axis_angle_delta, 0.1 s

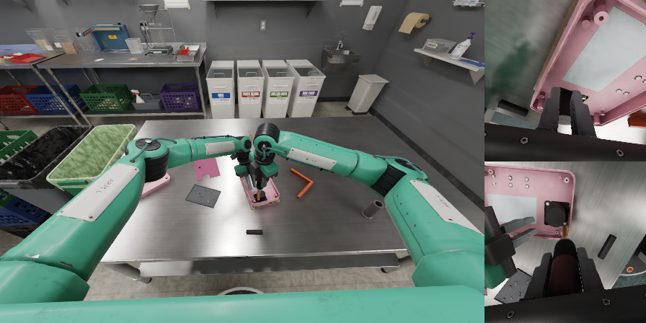R 529 -88 189, 0 1 -100, -87 -50 0, 30. L 600 -67 60, -43 -24 -87, 50 -87 -1, 14. Base. Camera 139 -4 702, 70 -2 -72, -3 -100 0

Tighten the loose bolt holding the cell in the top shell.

right position: 0.5 -0.4 2.5; rotation: -0.66 -0.53 0.53 0.1; gripper: 1.0
left position: 0.8 0.3 2.6; rotation: 0.11 0.18 -0.98 0.1
base: 0.0 0.0 0.0
